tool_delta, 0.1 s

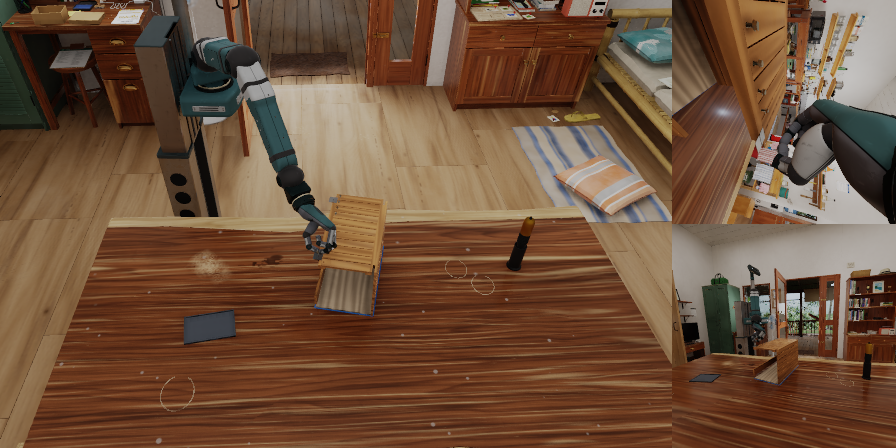R -40 1051 982, -15 62 -77, 96 -11 -27, 0, tips 17 40 106, 19 53 108, 6 43 71. Base. Camera 1282, 1 69 73, 100 -1 0

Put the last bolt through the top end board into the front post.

R500511503497492493501t500501499i500499500m500500500 B500500500
